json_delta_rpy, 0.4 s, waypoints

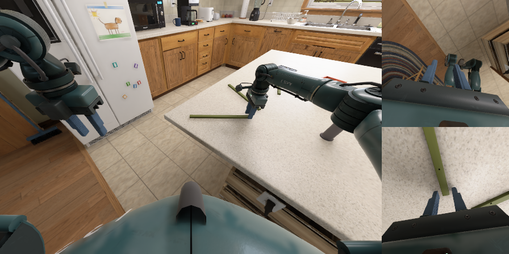R 614 -293 24, 0 0 -100, 100 -1 0, 32. L 345 264 184, 0 -1 -100, 1 -100 1, 40. Base. Head 0 45. Camera 111 0 433, 71 0 -71, 0 -100 0

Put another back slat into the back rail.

{"right": {"position": {"x": -0.2, "y": -0.4, "z": -10.8}, "rotation": {"roll": 0.0, "pitch": -0.1, "yaw": 0.0}}, "base": {"forward": -0.1, "left": -0.1, "turn_left": 0.0}, "head": {"pan": -0.1, "tilt": 0.0}}
